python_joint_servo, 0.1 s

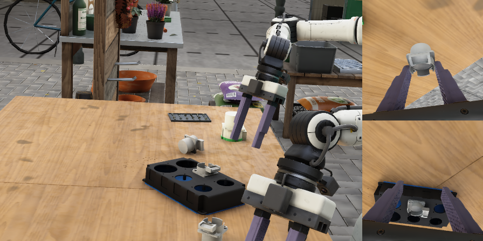R joints 83 31 -91 111 69 -73 45, 466 -37 879, 28 22 -94, -61 80 1, 73. L joints 66 66 -62 51 63 -64 33, 542 724 882, 32 37 -87, -73 68 2, 46. Torso joints 344. Base. Camera 690 1506 1363, -3 -96 -27, -100 1 6
right.servo_j([1.447, 0.547, -1.586, 1.940, 1.197, -1.269, 0.788])
right.gripper.move(0.073)
left.servo_j([1.151, 1.161, -1.086, 0.885, 1.101, -1.114, 0.568])
left.gripper.move(0.046)
torso.move(0.344)
base.move(0.000, 0.000, 0.000)

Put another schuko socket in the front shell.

right.servo_j([1.447, 0.548, -1.586, 1.941, 1.197, -1.268, 0.788])
left.servo_j([1.266, 1.060, -1.070, 0.784, 1.096, -1.209, 0.395])
left.gripper.move(0.036)
